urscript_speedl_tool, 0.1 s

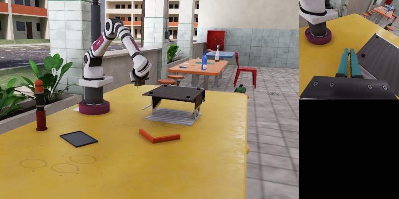R -53 236 1308, -12 45 88, 96 -18 22, 6. Camera 1193, 1 23 97, 100 -3 0

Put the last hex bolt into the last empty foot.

speedl(in_tool([0.039, 0.138, 0.057, -0.28, 0.49, 0.47]), a=5)
rq_move(255)
